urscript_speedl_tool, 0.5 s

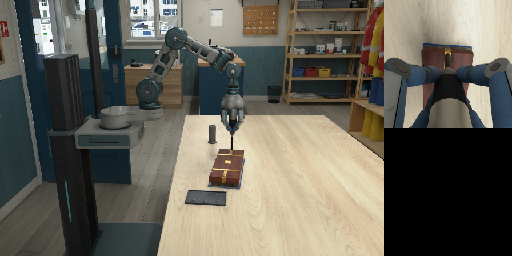R 183 456 1467, 0 100 -5, 59 -4 -80, 24, tips 0 -27 155, 28 0 156, 0 16 156, -15 0 156. Base. Camera 1374, 0 30 95, 100 1 0

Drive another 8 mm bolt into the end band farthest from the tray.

speedl(in_tool([0.000, 0.000, 0.002, 0.00, 0.00, 0.00]), a=5)
rq_move(241)
set_thumb([0.000, 0.000, 0.000])
set_index([0.000, 0.000, 0.000])
set_middle([0.000, 0.000, 0.000])
set_ring([0.000, 0.000, 0.000])
set_base([0.000, 0.000, 0.000])
